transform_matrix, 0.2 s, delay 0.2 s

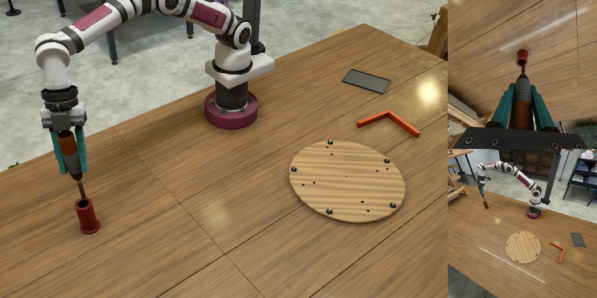R 164 -554 208, 27 -15 -95, 49 87 0, 32. Camera 895 -709 867, -59 45 -67, 60 80 1
matrix: -0.831 0.485 0.271 0.164 0.460 0.874 -0.154 -0.554 -0.312 -0.004 -0.950 0.208; gripper: 0.032

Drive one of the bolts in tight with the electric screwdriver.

matrix: -0.902 0.318 0.293 0.184 0.303 0.948 -0.096 -0.491 -0.309 0.002 -0.951 0.234; gripper: 0.000
